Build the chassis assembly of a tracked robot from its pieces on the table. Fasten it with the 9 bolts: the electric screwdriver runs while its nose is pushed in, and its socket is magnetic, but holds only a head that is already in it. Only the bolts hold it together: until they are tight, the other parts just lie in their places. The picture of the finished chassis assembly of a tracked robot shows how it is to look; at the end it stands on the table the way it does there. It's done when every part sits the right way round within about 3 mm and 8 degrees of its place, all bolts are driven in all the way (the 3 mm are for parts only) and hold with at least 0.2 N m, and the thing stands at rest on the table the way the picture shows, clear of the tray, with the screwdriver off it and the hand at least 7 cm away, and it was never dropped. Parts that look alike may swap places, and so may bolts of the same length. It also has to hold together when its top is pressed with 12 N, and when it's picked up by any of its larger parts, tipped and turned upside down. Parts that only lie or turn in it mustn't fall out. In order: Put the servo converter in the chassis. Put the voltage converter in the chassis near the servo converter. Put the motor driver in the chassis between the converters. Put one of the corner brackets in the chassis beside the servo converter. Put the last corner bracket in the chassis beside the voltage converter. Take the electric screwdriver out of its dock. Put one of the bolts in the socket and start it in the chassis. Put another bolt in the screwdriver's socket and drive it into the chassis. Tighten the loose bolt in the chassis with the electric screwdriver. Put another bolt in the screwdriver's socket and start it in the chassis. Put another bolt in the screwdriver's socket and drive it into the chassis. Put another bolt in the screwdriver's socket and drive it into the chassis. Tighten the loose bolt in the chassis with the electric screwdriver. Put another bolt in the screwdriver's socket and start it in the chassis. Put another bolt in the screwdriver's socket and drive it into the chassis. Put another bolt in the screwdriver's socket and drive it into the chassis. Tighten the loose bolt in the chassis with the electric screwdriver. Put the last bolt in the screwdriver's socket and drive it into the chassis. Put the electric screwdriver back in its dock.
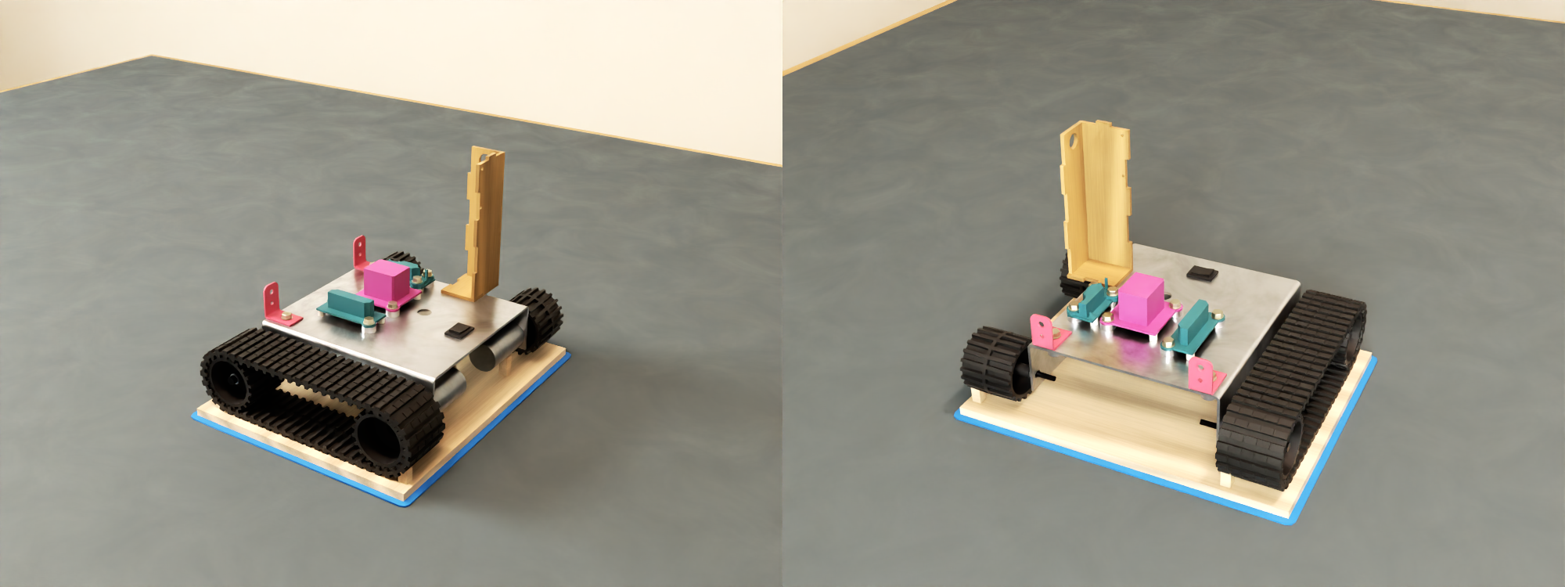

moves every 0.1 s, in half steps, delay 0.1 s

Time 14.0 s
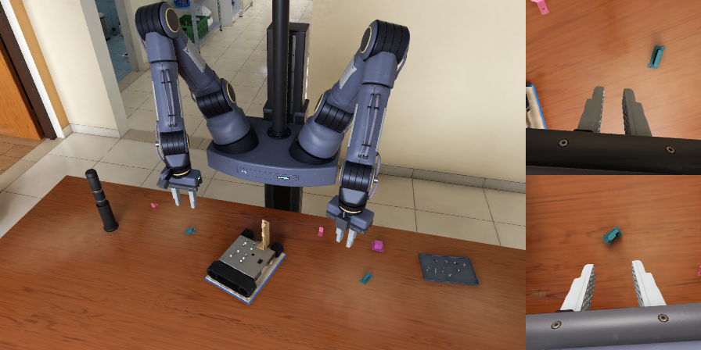C539 R437706465500600500403500525041e430579502 L556706420500600500575500434020e570585462

L562568474500512500500
L552558479500510500500
L539546484498508500500
R499500502500500502500 L525534492
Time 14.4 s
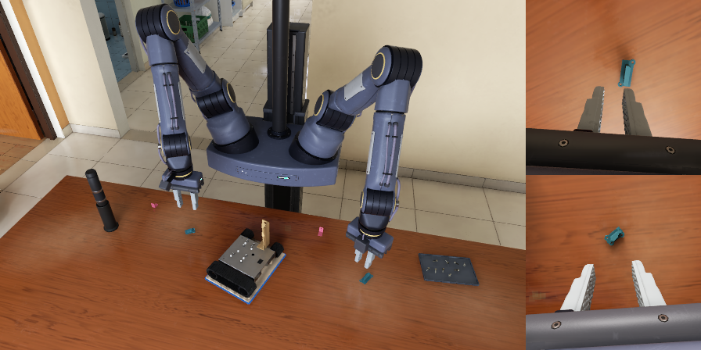C539 R438707465500600500403500525041e431579502 L568720415499600500569501428020e576595454

L512526497500502498500
L504520499
L500512500
hold
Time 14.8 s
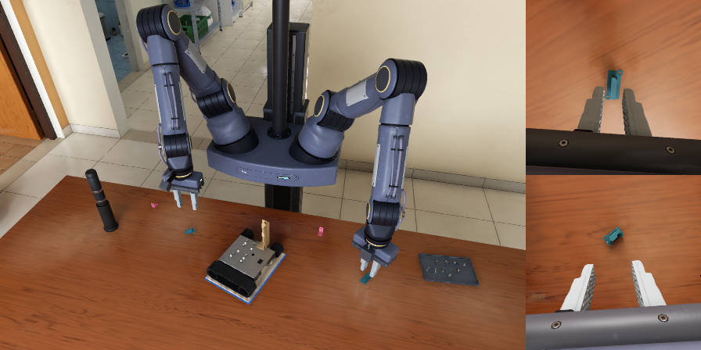C539 R437707465499600500403499525041e431579502 L570725414500600500568500427020e577598451

hold
hold
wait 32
R500492502 L499504502
R500482502 L499510502498498500500
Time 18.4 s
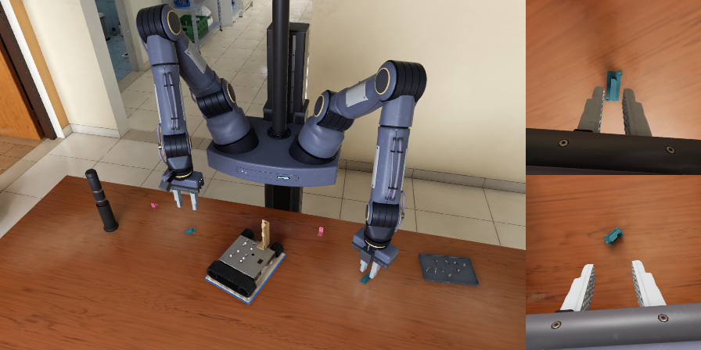C539 R437706465499600500403499525041e431579502 L570726414500600500568500427020e576598450

R500476502 L500516502
R498476500500504498500 L500518502
R498488500501514496500 L498518500
R498510499503526495500 L498512500
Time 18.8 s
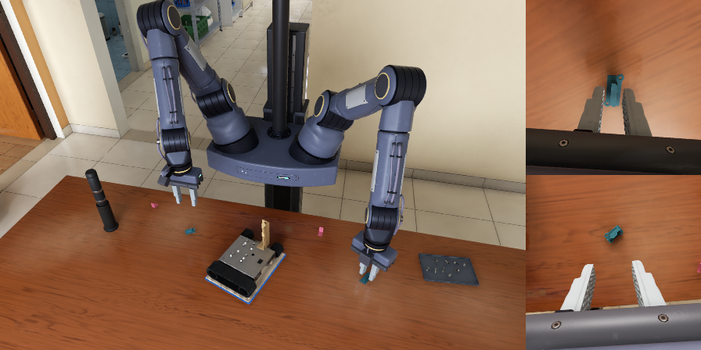C539 R437702465501600500404501529041e430577506 L570730414500600499569500428020e576601448

R498530499504544493500 L500506500500500500480
R495544497508562490500
R495554495509574487481
R496558493511578487500
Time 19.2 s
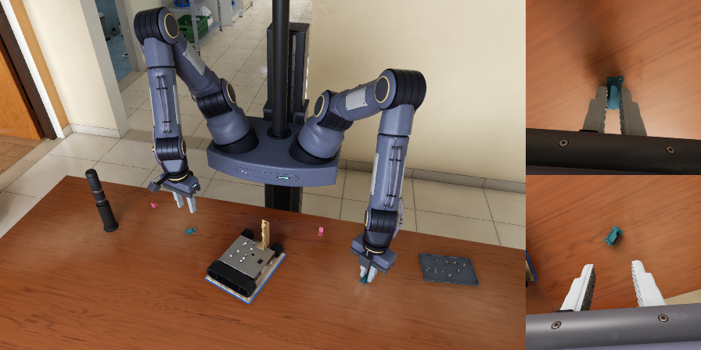C539 R437711464508600504424504565041e429583497 L570731413500600499569500428006e576602448

R496554493514572488500
R497544495512560491500
R497536497509546494500
R500530498505530495500
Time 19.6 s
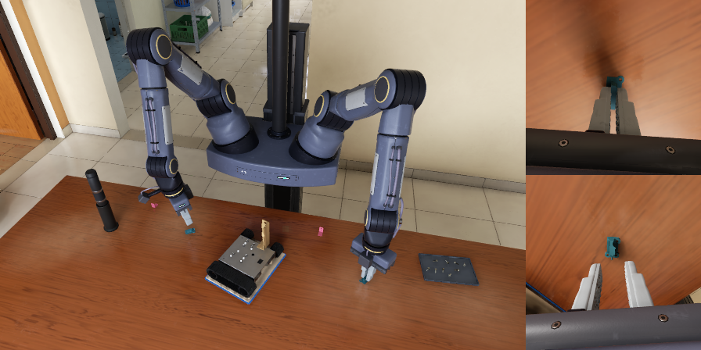C539 R436721462517598507460501591022e425591489 L570731414500600499569500428005e576601448

R500524500503514497500
R500520502
R500512502500500500500
hold
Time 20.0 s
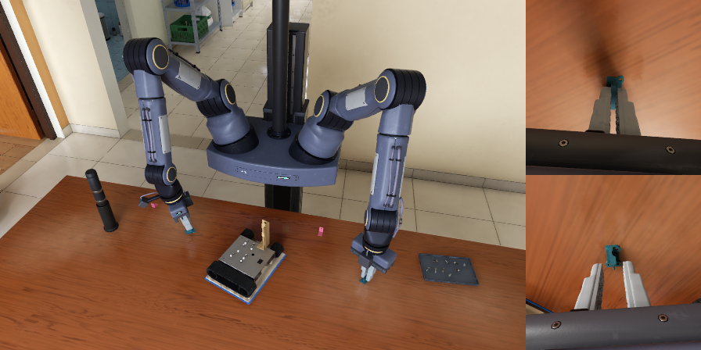C539 R436725462519598507466500594022e424594485 L570731414500600499569500428005e576601448

hold
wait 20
R499500502
R498506500 L499488502
R500514500 L498474500
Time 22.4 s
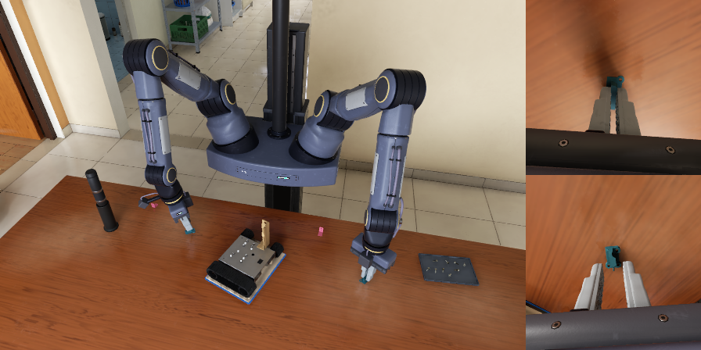C539 R436726462519598507466500594022e423595485 L570730414500600500569500428005e576601448

R500518502 L498464500
R500518502 L496460501500502500500
R500514502 L491456504500508500500
R500510502500500500479 L484450504500516500500
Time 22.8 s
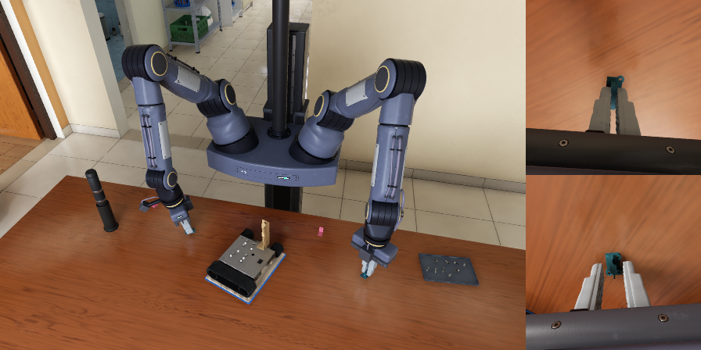C539 R436729462519598507466500594022e423598483 L569722414500600499567500426005e576596452

L470438505500526500500
L456428505500534500500
L438436509500538500500
L424454511500540500500
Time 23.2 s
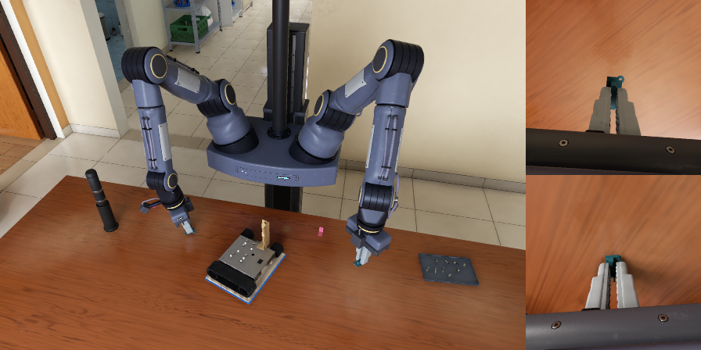C539 R436730462519598507466500594006e423598482 L560709414500600499550499413005e575588460

R500500500 L406472513500542498500
L394488514500540498500
L388496516502540500500
L388498514500540500500
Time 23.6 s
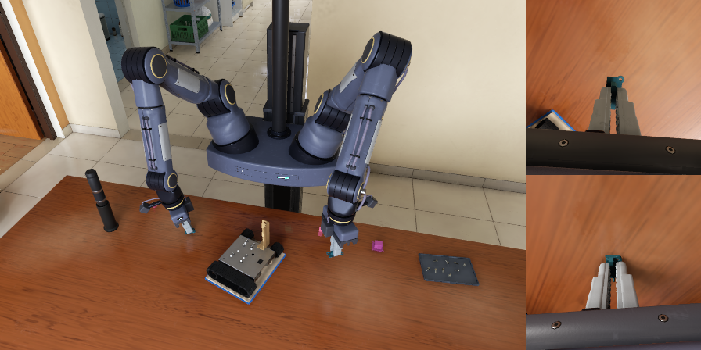C539 R436730462519598508466500594006e423598482 L539706417501600499522499402005e567587459

L388498514500540500500
L386498514500540500500
L388498514500542500500
L386500516500542500500
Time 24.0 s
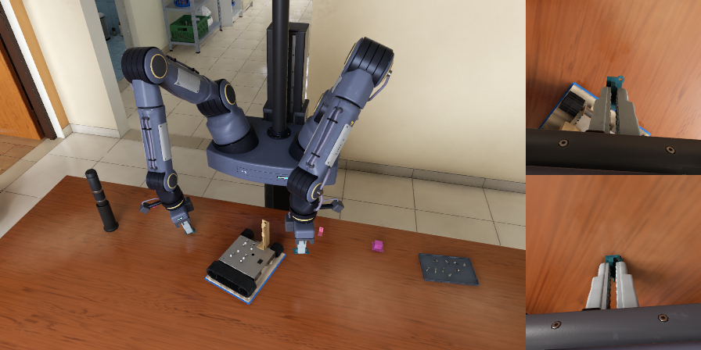C539 R436730462519598507466500594006e423598482 L516705419501600500493500400005e555589455

L388498516500540502500
L390498515500540500500
L390500515500540500500
L396506514500538500500
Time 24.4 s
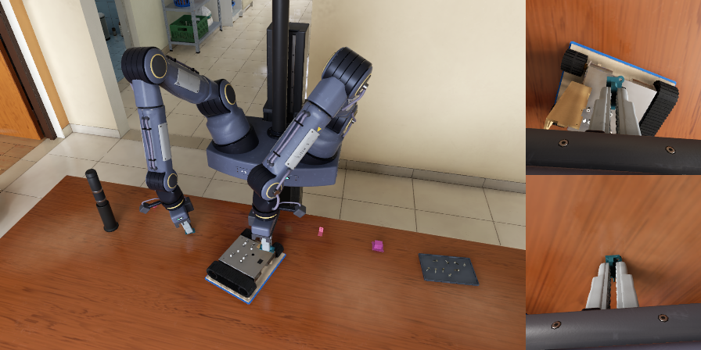C539 R436730462519598507466500594006e423598482 L493706422501600500464500407005e543594452

L412510512500534502500
L432514509499526502500
R500500502 L458522506498516500500
L479530505500508500500
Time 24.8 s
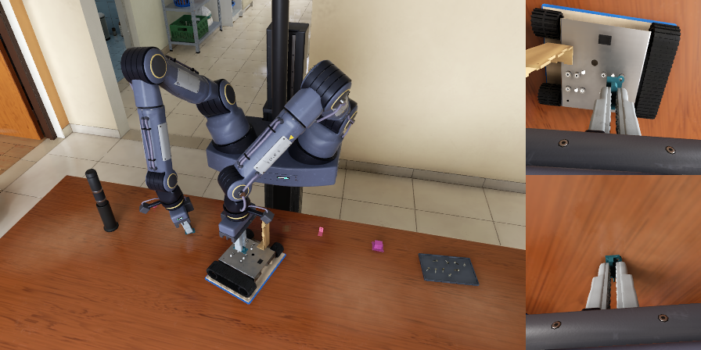C539 R436730462519598507466500594006e423598482 L478709424501600499447500415005e533600449

L494530501
L500526502
L502514501498500500500
hold
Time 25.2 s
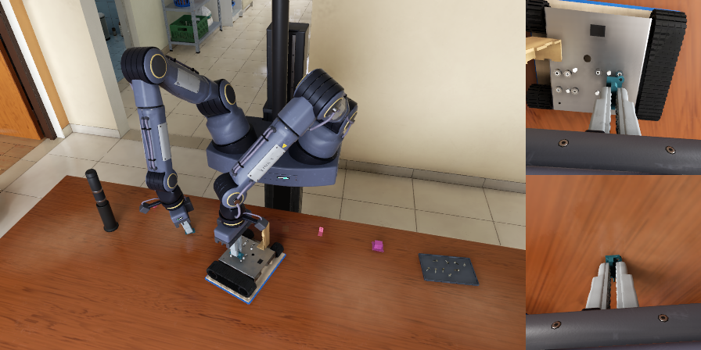C539 R436730462519598507466500594006e423598482 L477714424501600500446500416005e530603448

hold
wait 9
L500500502
L500504502502502501500
L500508502
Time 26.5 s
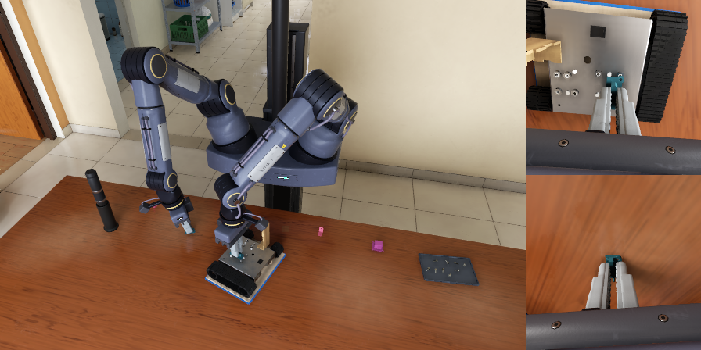C539 R436730462519598507466500594006e423598482 L477715424501600500446500416005e530604447

L502510501
L500508502
L500506500
L500504500
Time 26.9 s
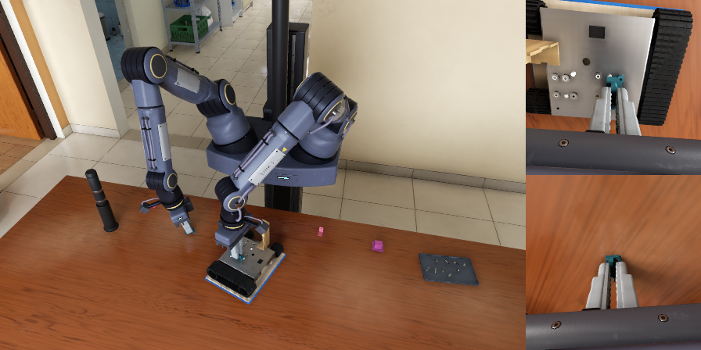C539 R436730462519598507466500594006e423598482 L477717424501600500445501416005e530605447

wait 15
L502500501
L502500501500500500514
L502500501500500498508
hold
hold
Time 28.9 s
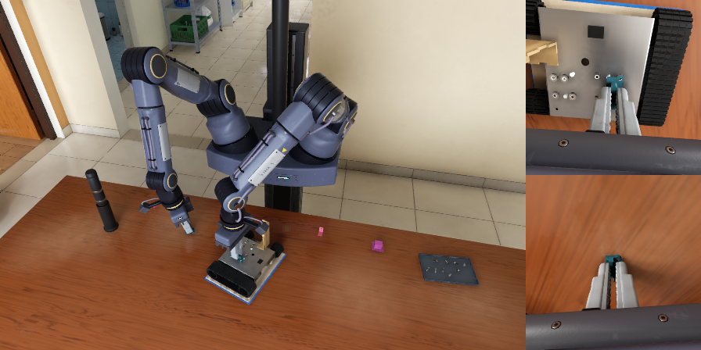C539 R436730462519598507466500594006e423598482 L477717424501600500445501416013e530605447

hold
hold
R500496502 L500494502
R500484502 L500484502
R500472502 L500472502
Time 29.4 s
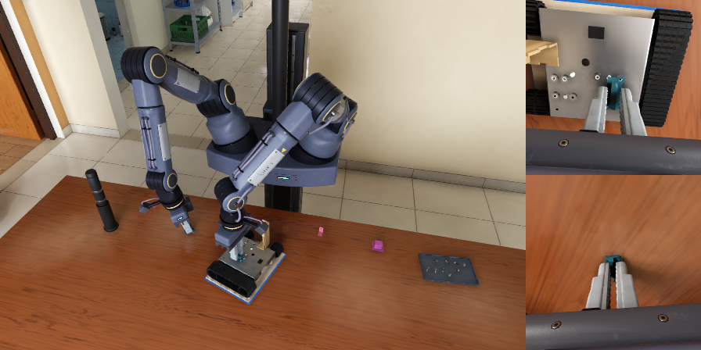C539 R436729462519598507466500594006e423597483 L477716424501600500445501416013e530604447

R502464501500502500500 L504464501499498502500
R508462498500506500500 L509460502500494500500
R519460493500512500500 L517456504500486500500
R530458486500518502500 L527448508500478500500
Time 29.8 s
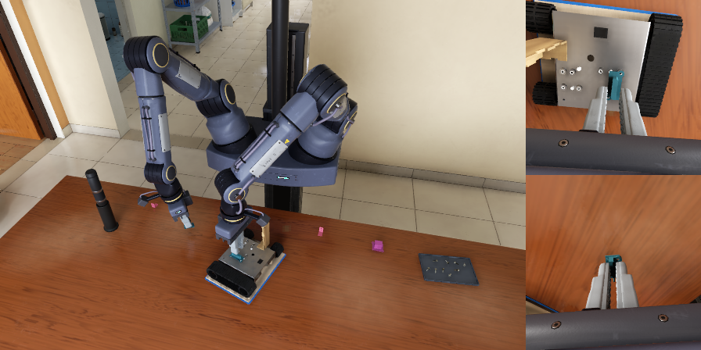C539 R437722461520598506470500595006e425592487 L478708424501600500449500414013e533599450

R542446479499528502500 L542430510500468500500
R556440476499536502500 L550418512500460500527
R565442471500540502500 L563420513500454500500
R572456467500540502500 L574436516500454500500
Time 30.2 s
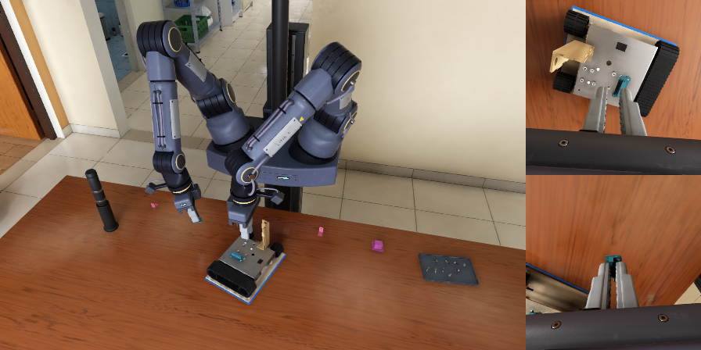C539 R447710456519598502493500600006e436584492 L488693426500600500474500403013e543588458

R581472461500540500500 L587456517500452500500
R585486460498540500500 L597476519500454500500
R586496458498540500500 L606490519502454500500
R588500457498540499500 L611496522502454500500
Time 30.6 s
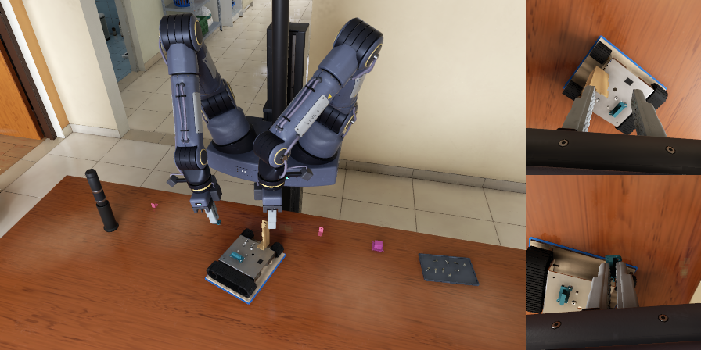C539 R465707447518598496522500597006e451582490 L508687430500600500508500400040e557579468

R588502457500540498500 L613500523500454500500
R581504463500536498500 L613500523500454500500
R570504468500532498500 L615500523500452500500
R552508477497524497500 L613498523500454500500
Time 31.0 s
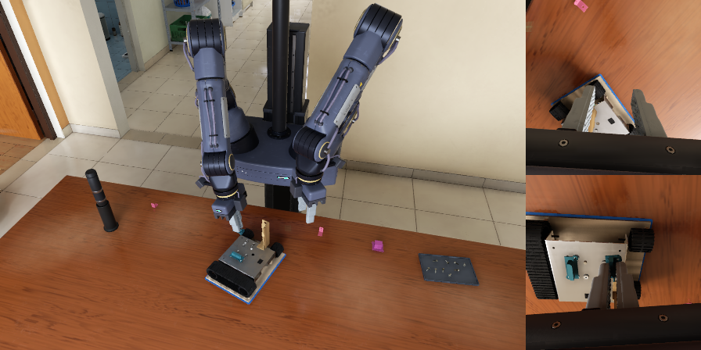C539 R481708439517598492547500589006e466584487 L532687434499600500541500409040e569575478

R532518486498514499500 L611498524500454498500
R513528495498506499500 L609498524500454498500
R504528499 L609500522502452500500
R500522500 L611502522502452500500
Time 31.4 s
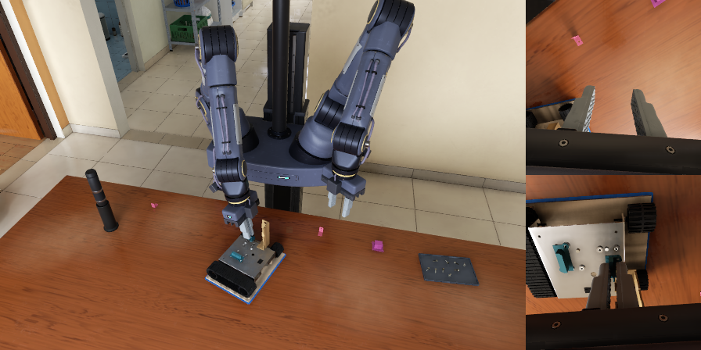C539 R486713437517598489553500585006e470588483 L555687439499600500569500427040e578573489

R498510500500500500500 L607512523500452498500
L600524522500454498500
R499498502 L587542519500454500500
L576556516500456500500
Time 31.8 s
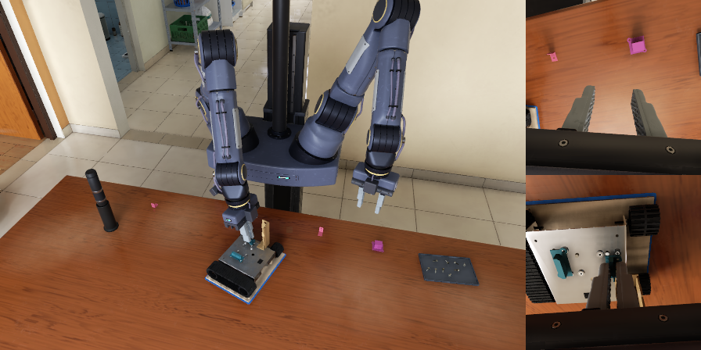C539 R486714437517598489553500585006e469589482 L575692443499600500589501454040e581573492

L561564514500460498500
L548560511500466498500
L531546509500474498500
L520528507500484500500
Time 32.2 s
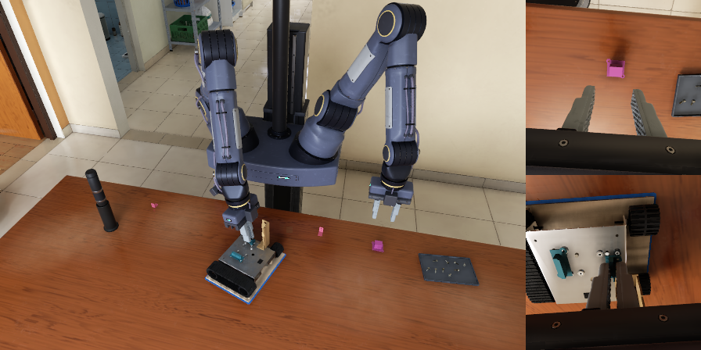C539 R486714437517598489553500585006e470589482 L586704445500600500598500478040e582577482

hold
hold
hold
hold
hold
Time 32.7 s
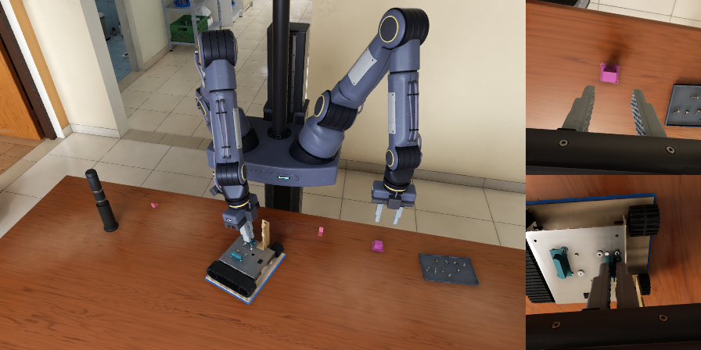C539 R486714437517598489553500585006e470589482 L587706445499600500598500480040e583578480

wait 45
R499500502 L498504500501500498496
R496504501 L496512501507500496500
R496506501502500500500 L495526497517502496500
R499508502 L492542494530504495506
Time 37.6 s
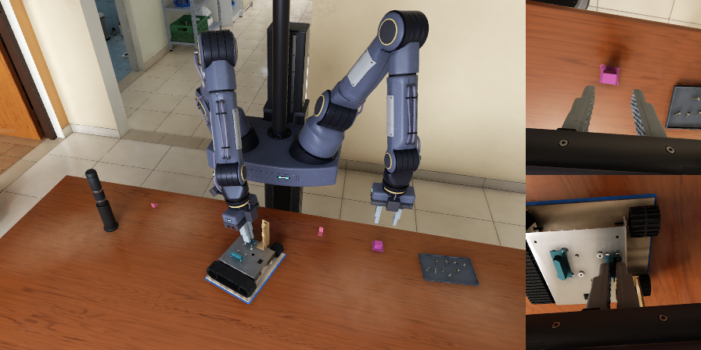C539 R485715437517598490553500585006e469589481 L587709445502600506598500480040e581580475

R500508502 L491552490533504494500
R499508502 L492552492533504492500
L493546496527504493500
L493538498519502495500
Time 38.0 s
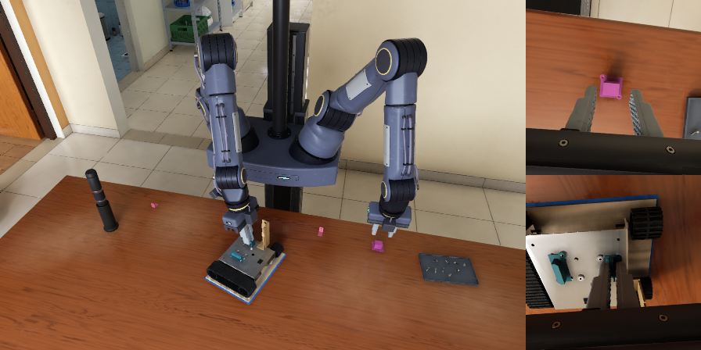C539 R485717437517598490553499585006e469590480 L585719443507596529597500477036e576591457

L496528499510500498500
L498520500
L499512502
hold
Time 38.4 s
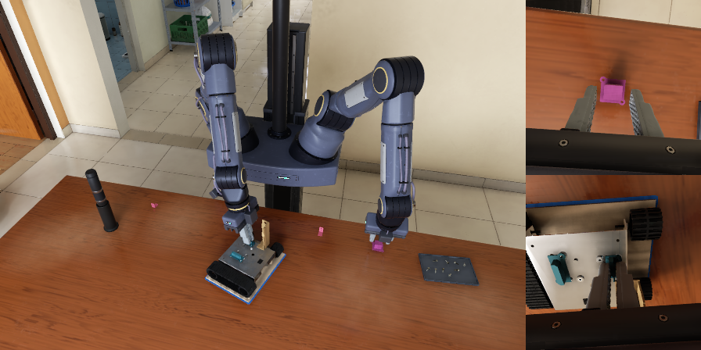C539 R485716437517598490553499585006e469590480 L585724442508594533597500477036e575596451

hold
L499498502
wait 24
R499500502500500500514
R499500502500500500505 L499502502
L499510502500502500500
L499516502
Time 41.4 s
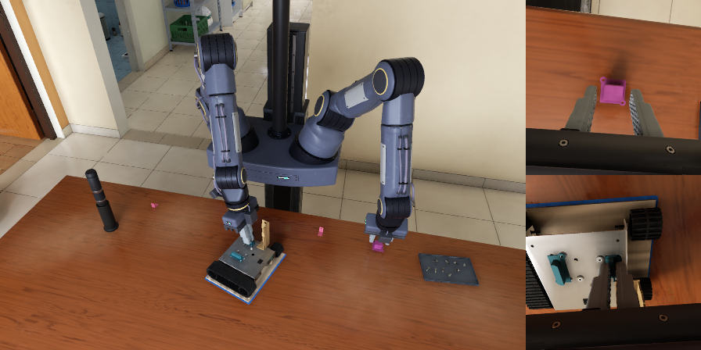C539 R485717437517598490553499585006e469590480 L585725442508594533597500477036e575597451

L499516502
L499514502
L499510502
L499506502
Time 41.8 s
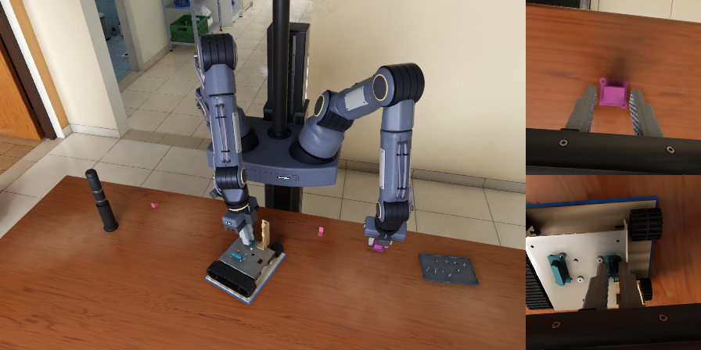C539 R485717437517598490553499585011e469590480 L585729443508594533597500476036e575600449

hold
hold
L500498502500500500464
hold
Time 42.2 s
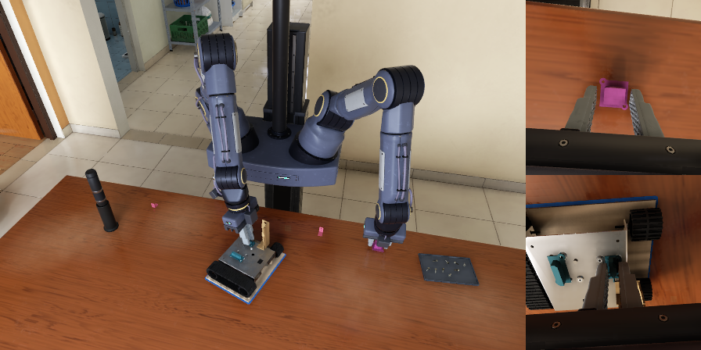C539 R485717437517598490553499585011e469590480 L585729443508594533597500476036e575600448

hold
hold
hold
hold
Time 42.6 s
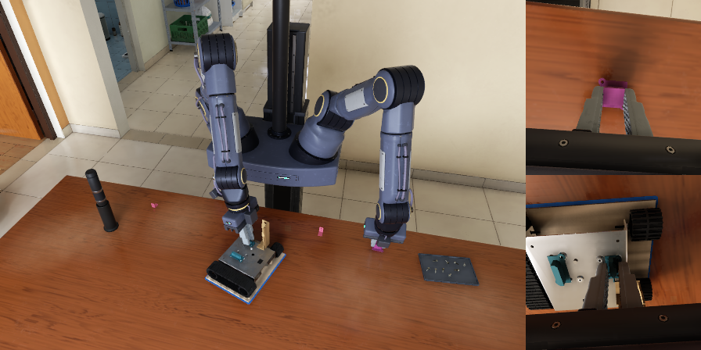C539 R485717437517598490553499585011e469590480 L585729443508594533597500476021e575600448

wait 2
R500496502
R499486502
R499474502
R497466503
R493464506 L498498500
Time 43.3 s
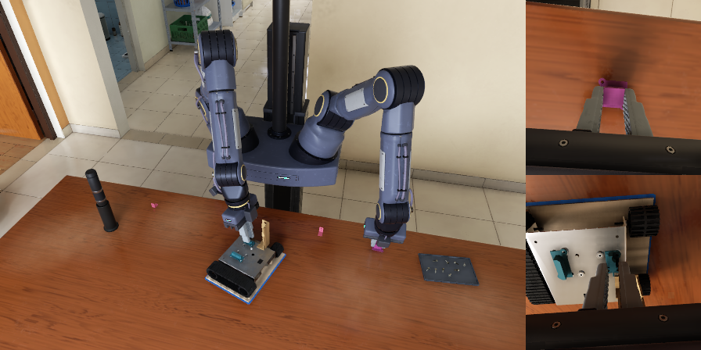C539 R485712437517598490553499585011e470588483 L585729443508594533597500476021e575600448

R481474515499496502500
R465488525499492504500
R444494541501488504500 L499498502
R426494551501486506500
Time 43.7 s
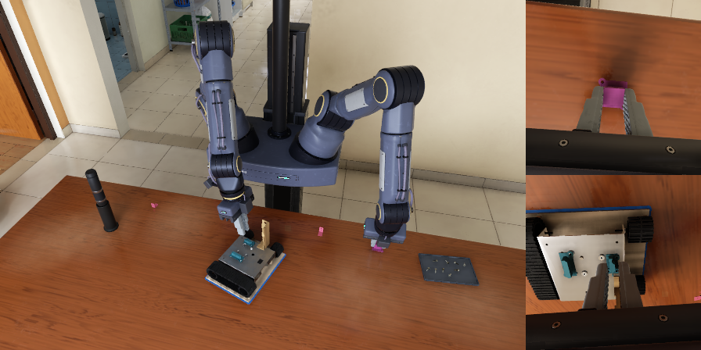C539 R479709442516598491548501588011e465584487 L585729442508594533597500476021e575600448

R412494561500484506500e438478524
R406494569500480508529
R402496570502480508500
R403496567502480508500
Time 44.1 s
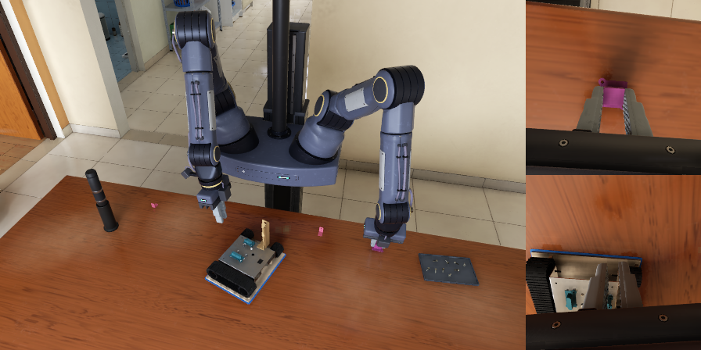C539 R460708455512599493536502593012e453579493 L585729443508594533597500476021e575600448

R403496567502480508500
R402496570502480508500
R404496569502482508500
R404496569502482508500
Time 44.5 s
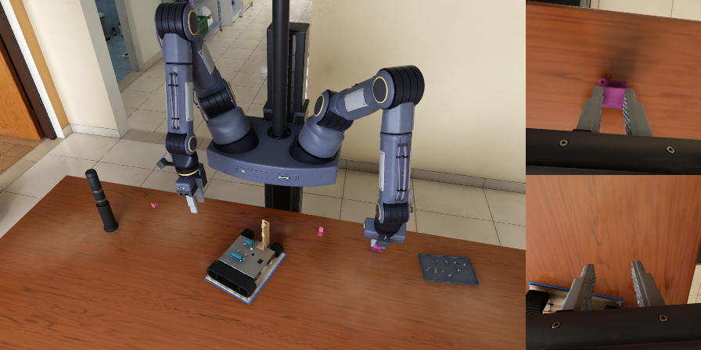C539 R440707469508600495523503597040e440576502 L585729443508594533597500476021e575600448

R406498569504480507500
R406498569504480507500
R402496570504480507500
R405494567504480507500
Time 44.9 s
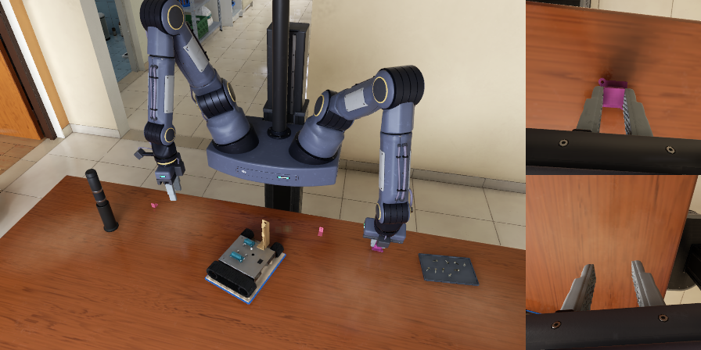C539 R421706483504600498508502600040e430575511 L585729443508594533597500476021e575600448

R414496561503482505500
R430496550501486506500
R447496536501490504500
R468496522503494503500
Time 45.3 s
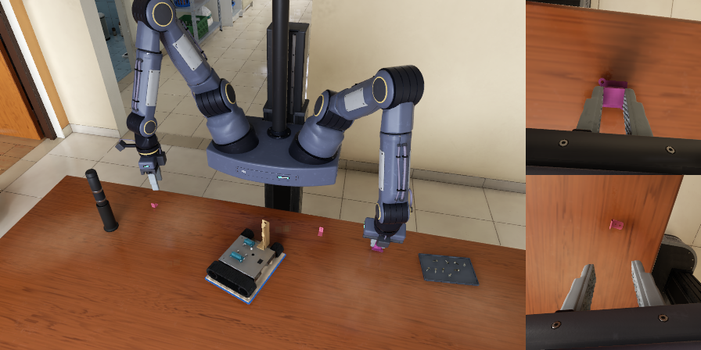C539 R406706493501600499497501600040e425575519 L585729443508594533597500476021e575600448

R486498510
hold
hold
R500500502
hold
